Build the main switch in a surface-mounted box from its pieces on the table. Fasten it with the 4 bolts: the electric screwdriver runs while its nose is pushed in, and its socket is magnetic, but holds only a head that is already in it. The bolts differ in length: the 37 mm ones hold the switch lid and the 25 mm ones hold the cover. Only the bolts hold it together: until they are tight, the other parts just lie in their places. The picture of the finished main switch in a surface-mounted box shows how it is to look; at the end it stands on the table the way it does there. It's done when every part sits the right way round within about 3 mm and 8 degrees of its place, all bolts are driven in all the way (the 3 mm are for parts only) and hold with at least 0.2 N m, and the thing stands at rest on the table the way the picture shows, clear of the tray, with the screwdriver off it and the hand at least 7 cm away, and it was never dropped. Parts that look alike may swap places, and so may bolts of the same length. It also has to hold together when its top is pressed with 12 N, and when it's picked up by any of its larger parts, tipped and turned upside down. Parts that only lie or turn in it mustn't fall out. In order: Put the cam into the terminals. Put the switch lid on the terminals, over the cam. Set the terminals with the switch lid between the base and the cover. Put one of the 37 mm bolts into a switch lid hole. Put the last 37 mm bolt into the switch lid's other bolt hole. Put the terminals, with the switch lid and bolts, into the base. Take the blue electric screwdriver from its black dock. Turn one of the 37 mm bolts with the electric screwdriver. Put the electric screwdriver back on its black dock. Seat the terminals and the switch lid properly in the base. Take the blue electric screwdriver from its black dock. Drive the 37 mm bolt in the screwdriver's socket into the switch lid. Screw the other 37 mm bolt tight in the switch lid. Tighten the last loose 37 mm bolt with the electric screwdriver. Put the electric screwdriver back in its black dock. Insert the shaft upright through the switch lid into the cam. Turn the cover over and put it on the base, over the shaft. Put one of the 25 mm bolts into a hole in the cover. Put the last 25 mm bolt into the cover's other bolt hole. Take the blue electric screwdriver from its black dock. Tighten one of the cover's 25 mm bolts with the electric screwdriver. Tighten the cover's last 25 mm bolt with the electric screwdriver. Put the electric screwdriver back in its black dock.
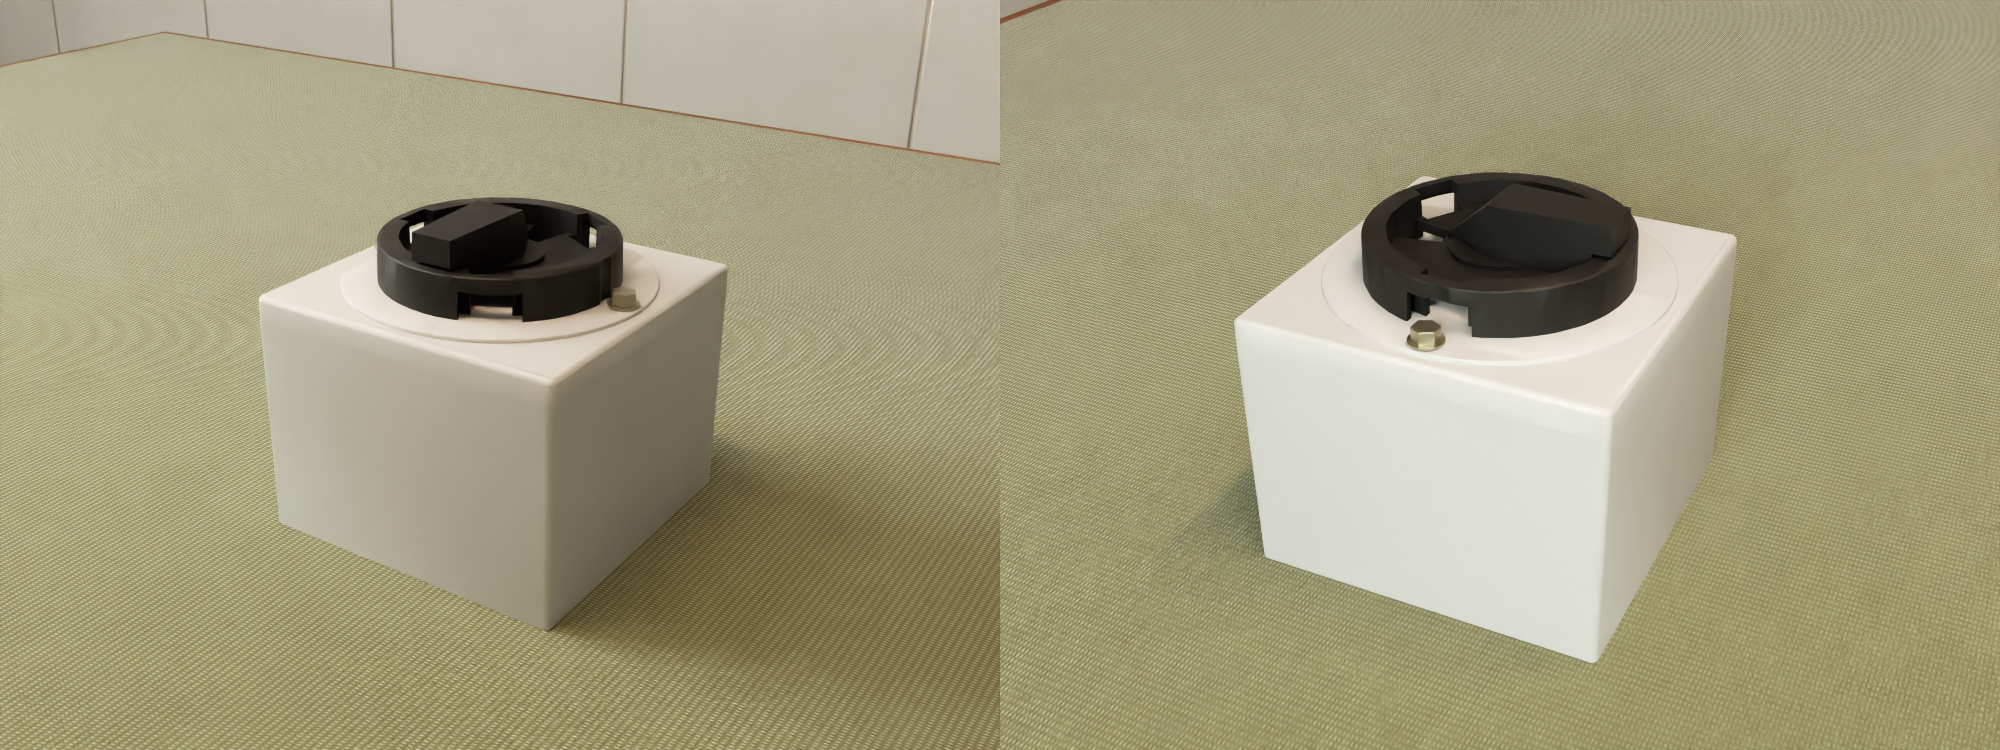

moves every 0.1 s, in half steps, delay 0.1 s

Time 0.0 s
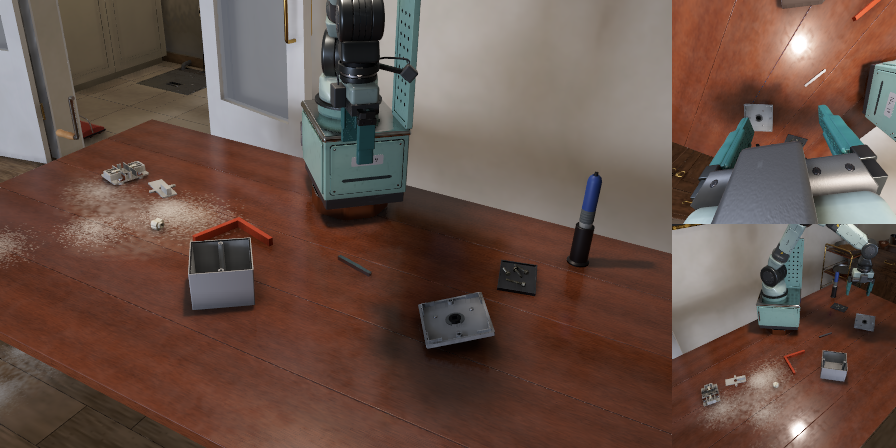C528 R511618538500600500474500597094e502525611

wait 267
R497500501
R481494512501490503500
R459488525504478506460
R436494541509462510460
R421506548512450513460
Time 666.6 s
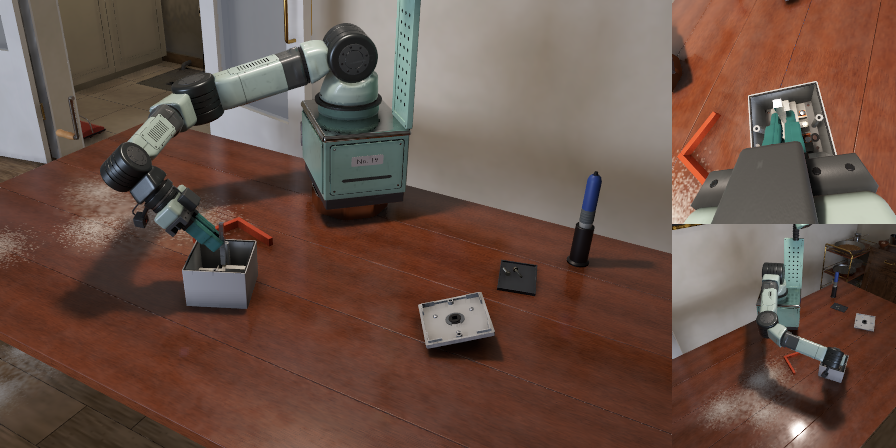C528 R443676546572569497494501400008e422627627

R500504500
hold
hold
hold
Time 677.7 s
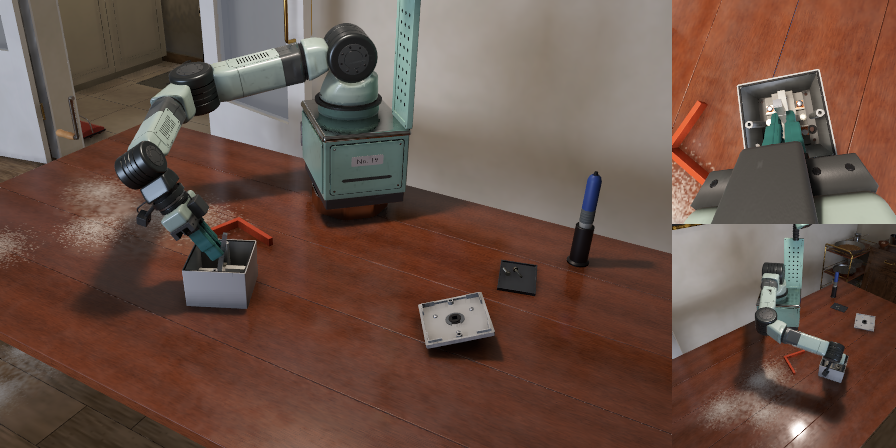C528 R443679546558582496494500400008e420620629

R503502503
R502500505
R500500506
R496502505
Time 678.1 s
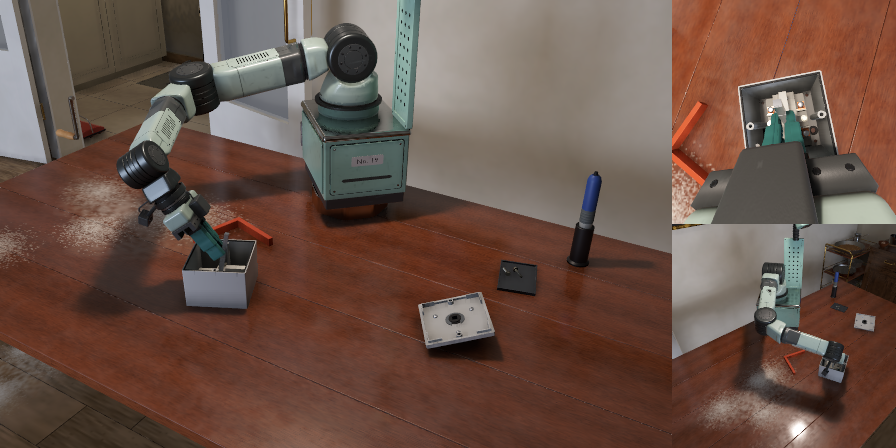C528 R444679547558582496494499400008e420620630

R495502502
R493502502
R494502500
R495502496
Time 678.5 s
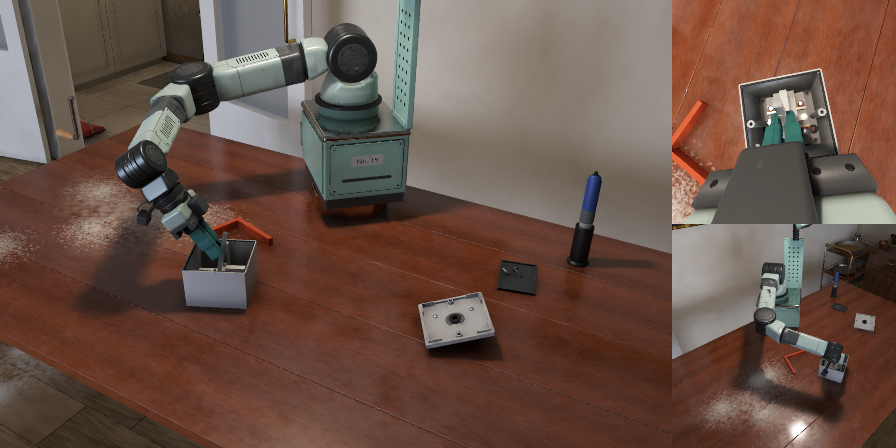C528 R443679547558581496494499400008e420620630

R498502495
R500502494
R502502494
R506502496
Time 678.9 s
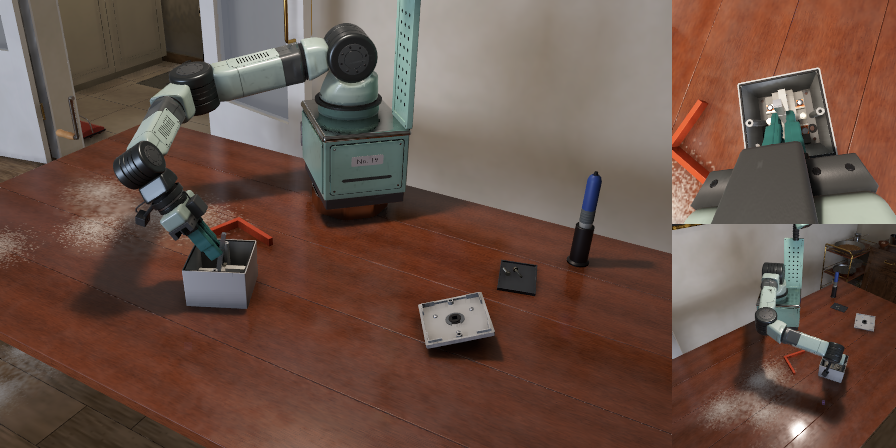C528 R443679546558581496494500400008e420620629

hold
R503500503
R501500504
hold
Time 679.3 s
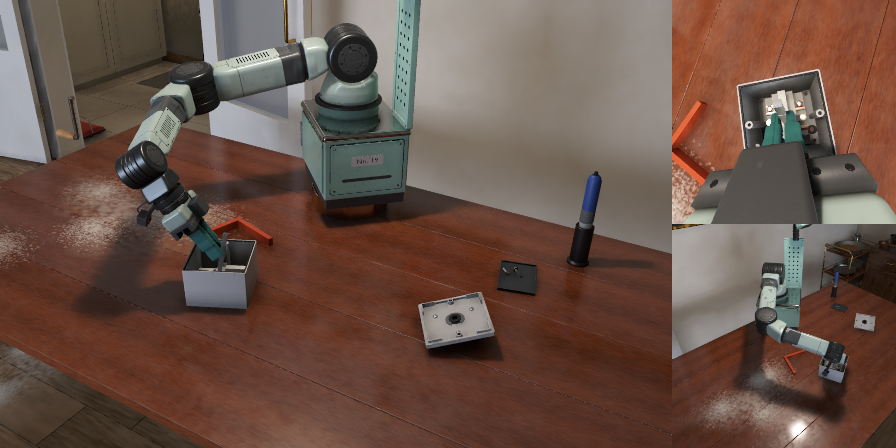C528 R443679547558582496494499400008e420620629

hold
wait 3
R500504500
R500508500
R500512500
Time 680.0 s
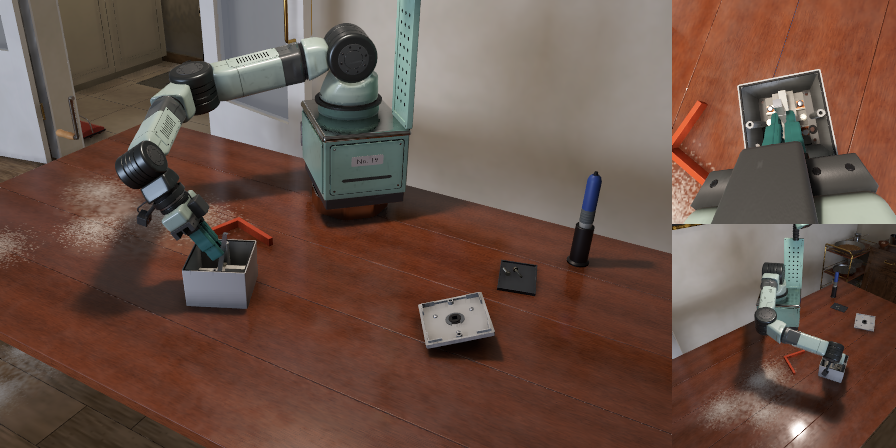C528 R443679547558581496494499400008e420620629

R500500500
hold
hold
hold
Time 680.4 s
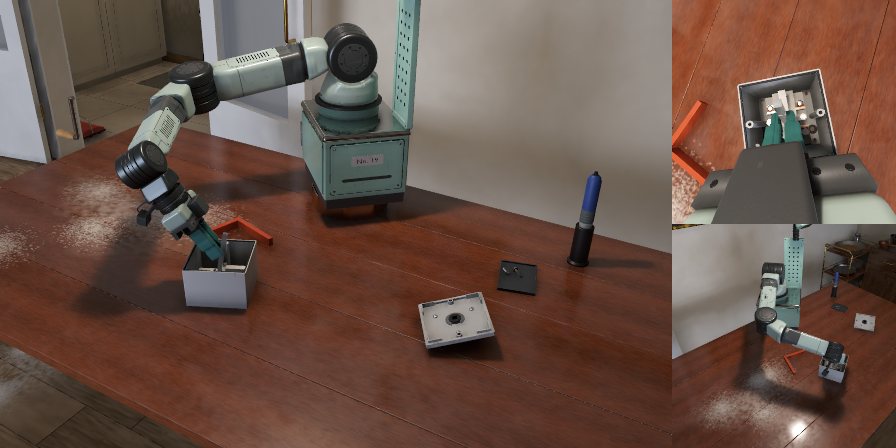C528 R443679547558582496494500400008e420620629

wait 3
R499500502
R498500506501498498500
R497502503
R496502499
R499502497
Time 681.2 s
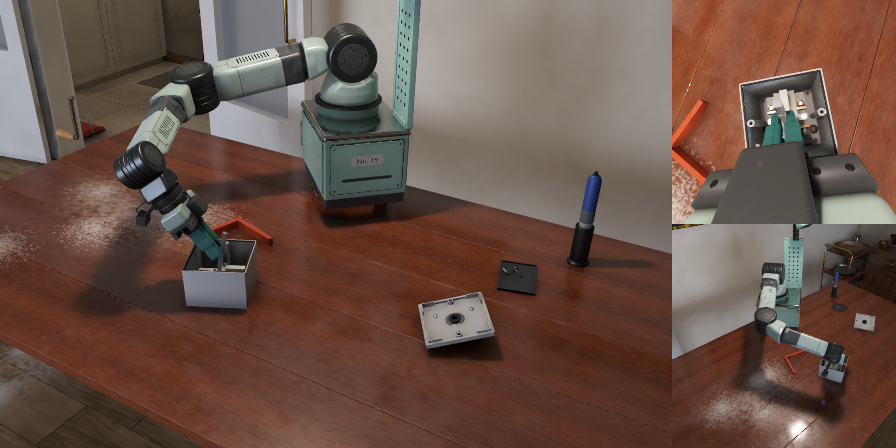C528 R443679547559581497495500400008e420620629

R499502496
R502502494
R504502495
R504500499
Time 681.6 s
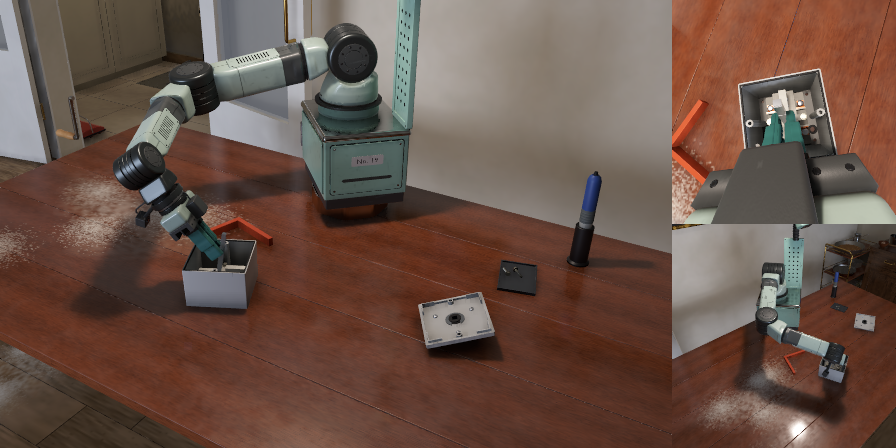C528 R443679546558581497495500400008e420620628

R506502502
R503502503
R502500505
R498500506
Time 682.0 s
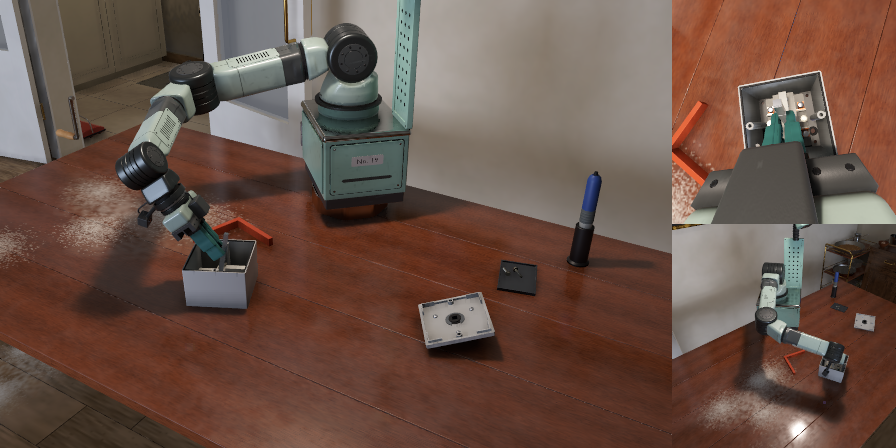C528 R444679547558581497495500400008e420620629

R496502505500500500500
R494502504
R492502504
R494502500
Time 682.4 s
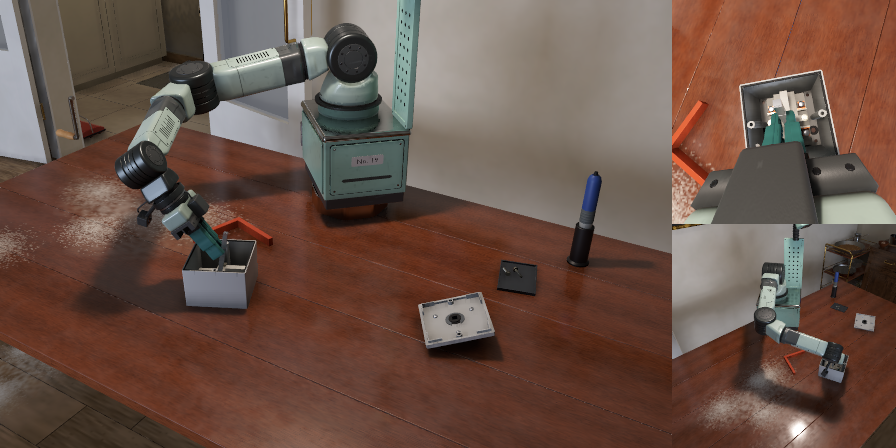C528 R443679547559581496495499400008e420620630

R495502496
R498502495
R500502494
R502502494
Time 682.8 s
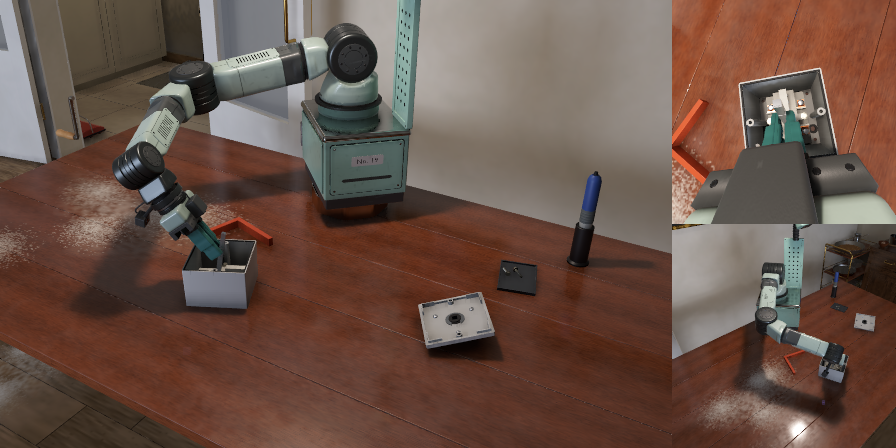C528 R443679547559581497495500400008e420620628

R506502496
R507502498
R508500503
R505500504
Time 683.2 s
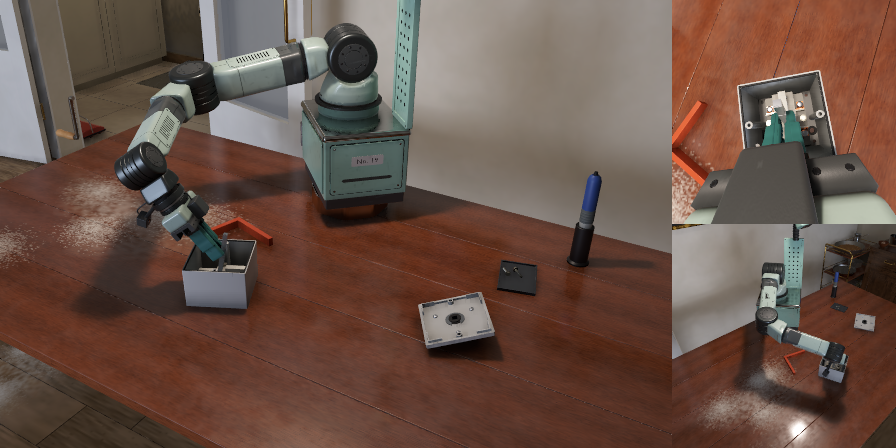C528 R444679546558581497495500400008e420619628

R502500507
R497502508
R493502506
R492504505
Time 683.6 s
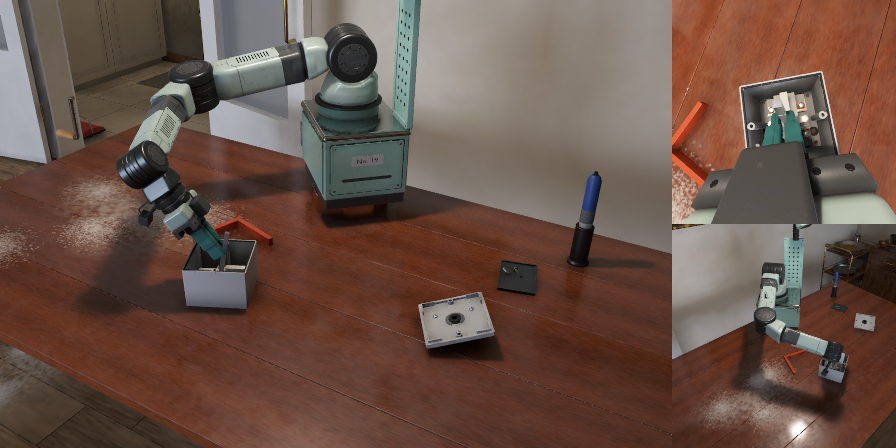C528 R444679547559581496495498400008e420620630

R490504503
R492502499
R493502495
R496502494
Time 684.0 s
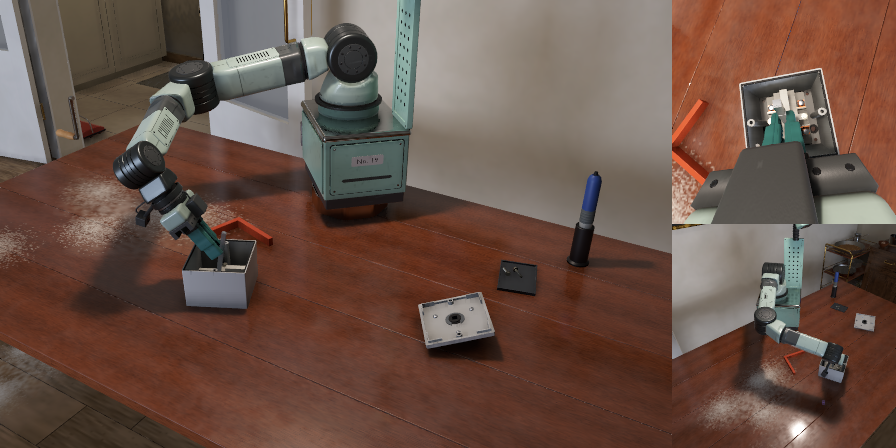C528 R443679547559581497495499400008e420620629

R500502494
R503502497
R506502502
R505502504
